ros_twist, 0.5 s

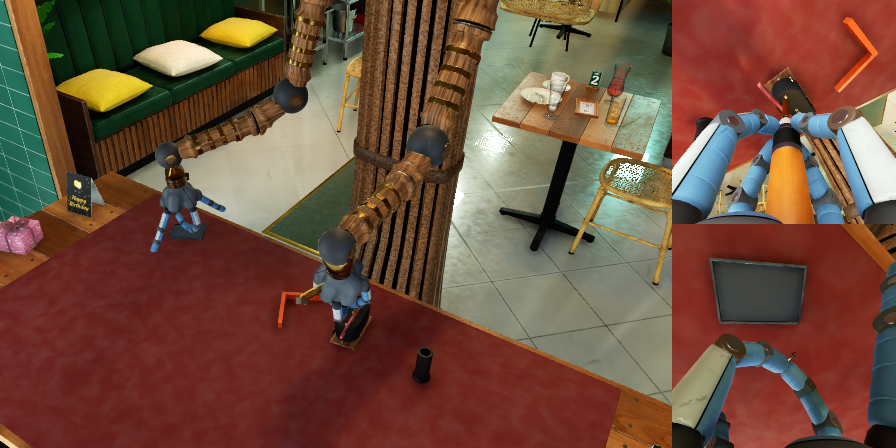R 470 -493 60, -6 11 -99, 21 97 10, 0, tips 0 -7 162, 138 0 164, 0 8 162, -136 0 166. L 620 182 205, -37 -10 -92, 31 -95 -2, 24, tips 0 25 178, 20 -1 177, -3 -19 178, -23 -3 178. Base. Camera 1623 719 1267, -70 -40 -58, -52 85 4

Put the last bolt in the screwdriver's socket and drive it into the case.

right_twist: {linear: {x: 0.093, y: 0.194, z: 0.070}, angular: {x: 0.40, y: 0.25, z: -0.66}}
right_gripper: {position: 0.000}
right_thumb: {thumb_x: 0.000, thumb_y: 0.000, thumb_z: 0.000}
right_index: {index_x: 0.000, index_y: 0.000, index_z: 0.000}
right_middle: {middle_x: 0.000, middle_y: 0.000, middle_z: 0.000}
right_ring: {ring_x: 0.000, ring_y: 0.000, ring_z: 0.000}
left_twist: {linear: {x: 0.000, y: -0.009, z: 0.006}, angular: {x: -0.05, y: -0.01, z: 0.05}}
left_gripper: {position: 0.010}
left_thumb: {thumb_x: 0.000, thumb_y: 0.000, thumb_z: 0.000}
left_index: {index_x: 0.000, index_y: 0.000, index_z: 0.000}
left_middle: {middle_x: 0.000, middle_y: 0.000, middle_z: 0.000}
left_ring: {ring_x: 0.000, ring_y: 0.000, ring_z: 0.000}
cmd_vel: {linear: {x: 0.000, y: 0.000}, angular: {z: 0.000}}
